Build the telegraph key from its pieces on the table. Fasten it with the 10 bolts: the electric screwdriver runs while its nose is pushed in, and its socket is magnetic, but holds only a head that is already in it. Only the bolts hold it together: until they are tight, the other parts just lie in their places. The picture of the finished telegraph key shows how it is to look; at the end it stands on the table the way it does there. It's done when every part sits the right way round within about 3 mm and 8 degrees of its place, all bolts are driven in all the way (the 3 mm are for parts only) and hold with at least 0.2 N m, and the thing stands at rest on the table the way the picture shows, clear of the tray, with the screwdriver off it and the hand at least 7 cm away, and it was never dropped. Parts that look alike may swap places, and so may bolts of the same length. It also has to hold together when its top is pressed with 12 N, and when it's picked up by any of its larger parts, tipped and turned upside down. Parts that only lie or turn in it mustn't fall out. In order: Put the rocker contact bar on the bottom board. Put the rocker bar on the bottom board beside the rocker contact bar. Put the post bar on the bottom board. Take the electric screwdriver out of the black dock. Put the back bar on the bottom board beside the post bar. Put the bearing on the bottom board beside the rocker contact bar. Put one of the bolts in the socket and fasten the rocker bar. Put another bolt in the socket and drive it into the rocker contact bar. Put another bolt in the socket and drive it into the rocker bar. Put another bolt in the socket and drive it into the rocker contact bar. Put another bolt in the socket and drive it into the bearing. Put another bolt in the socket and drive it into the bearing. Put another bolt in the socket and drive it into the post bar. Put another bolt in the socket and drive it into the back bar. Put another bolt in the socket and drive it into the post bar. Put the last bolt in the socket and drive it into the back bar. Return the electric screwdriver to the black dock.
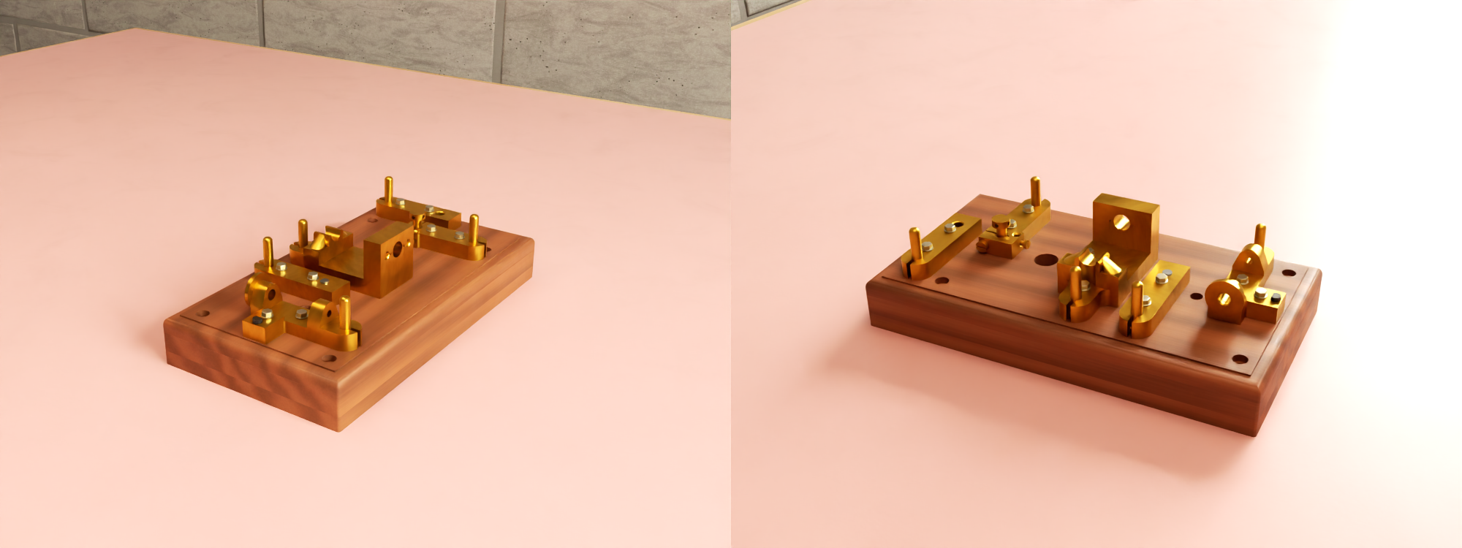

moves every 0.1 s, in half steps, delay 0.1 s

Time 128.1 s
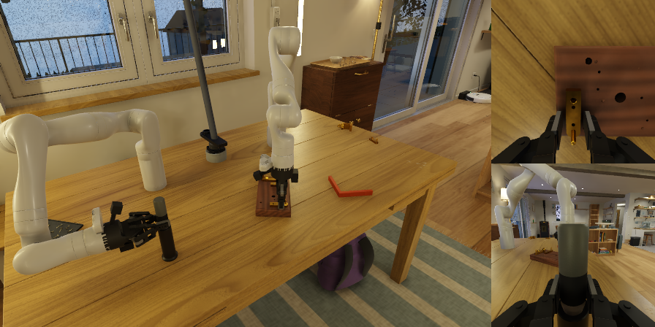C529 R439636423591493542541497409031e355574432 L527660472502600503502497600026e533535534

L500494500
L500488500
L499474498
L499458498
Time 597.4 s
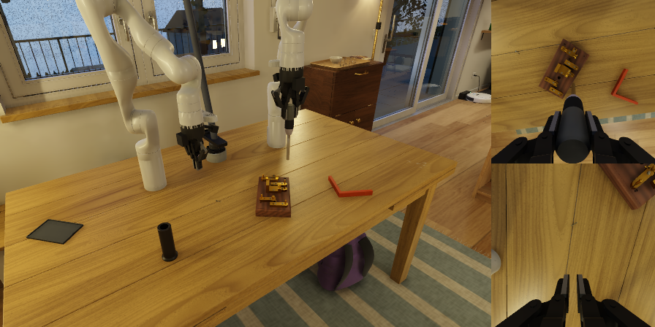C529 R456627481505600506573500431009e395499496 L536587496503600498587498549031e549505575

R513520510499444498500
R513522513499444498500
R513522513500444500500
R514522512500444500500
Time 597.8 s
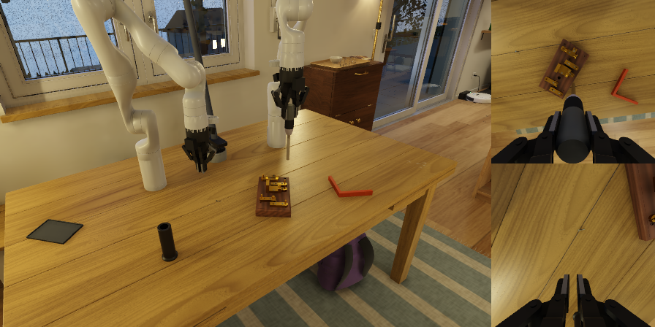C529 R458631483503600506594500466009e397502486 L536587496503600498587498549031e549505575

R516522511500444500500
R516524511500444500500
R514524512500444500500
R514522512500444500500
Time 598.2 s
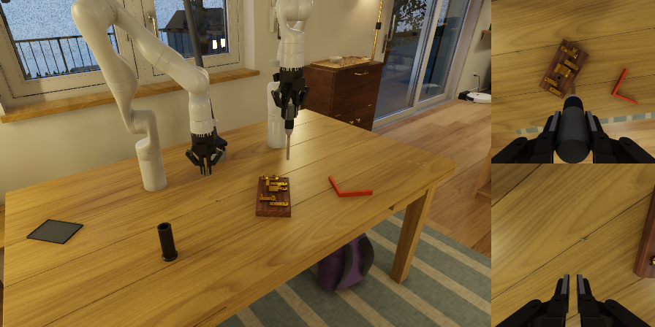C529 R461636485500600507600500508009e401507475 L536587496503600498587498549031e549505575

R514520512500444500500
R514522512499446498500
R514522512499446498500
R516522511500444500500
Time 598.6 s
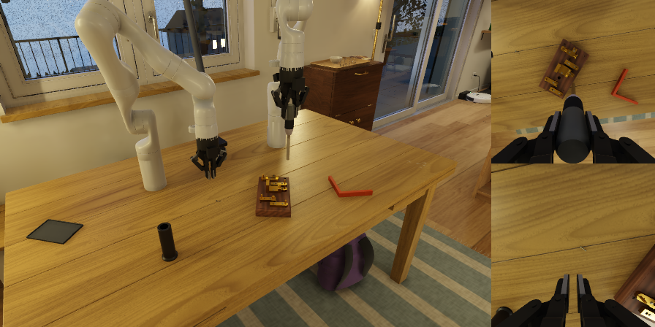C529 R463641487497600506588500548009e406513465 L536587496503600498587498549031e549505575

R516522511500444500500
R516522511500444500500
R513524510498446501500
R513528510499452498500
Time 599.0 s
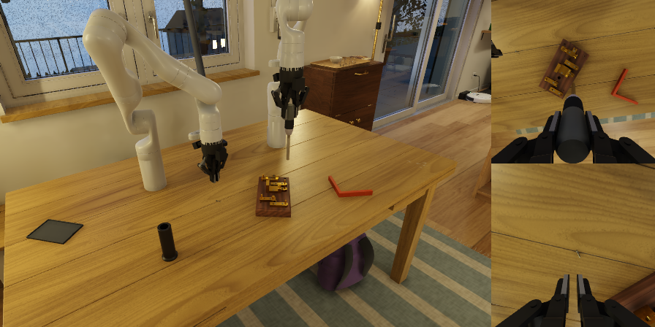C529 R466646488495600505561500580009e413520456 L536587496503600498587498549031e549505575

R510534510499460498500
R508540507498472501500
R506544505498484501500
R503546500497494500500e540526487
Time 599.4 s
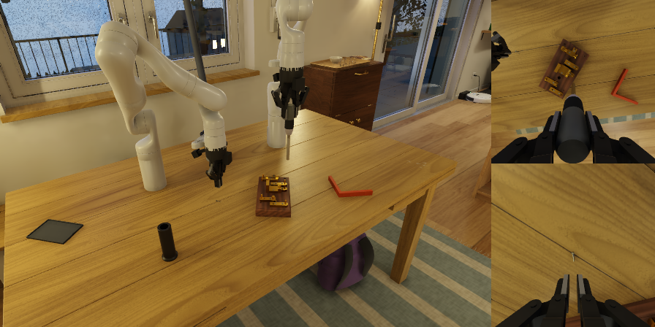C529 R469653489493600502534500594009e421527451 L536587496503600498587498549031e549505575

R499544498
R497536500497500500500
R499526498
R499514498
